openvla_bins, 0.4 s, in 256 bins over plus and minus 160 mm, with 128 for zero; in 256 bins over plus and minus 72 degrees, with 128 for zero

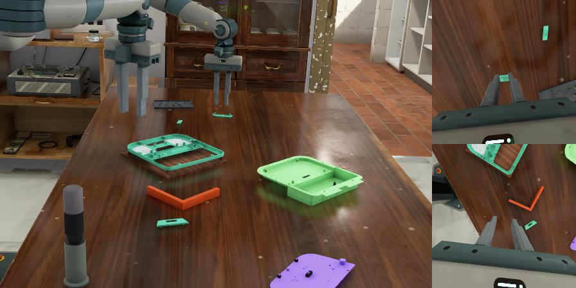R -200 -85 1485, -4 94 34, 88 19 -44, 40. L 19 -152 2217, -5 94 32, -99 -8 8, 24. Base. Camera 654, 4 -94 -33

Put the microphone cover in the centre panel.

128 128 128 128 128 128 79 129 140 137 128 128 128 47 128 128 128
